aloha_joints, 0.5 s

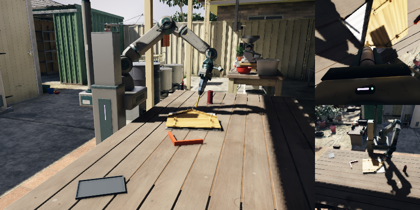R joints 55 47 -37 91 10 64 16, 94 -506 156, -31 21 -93, -90 26 35, 32. Torso joints 516. Base. Camera -1405 -669 451, 93 28 -25, 28 -96 -1
[0.952, 0.812, -0.654, 1.595, 0.183, 1.110, 0.279, 0.29, 0.516, 0.000, 0.000, 0.000]

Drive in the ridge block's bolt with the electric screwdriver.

[1.034, 0.575, -0.638, 1.902, 0.400, 0.825, 0.263, 0.20, 0.516, 0.000, 0.000, 0.000]
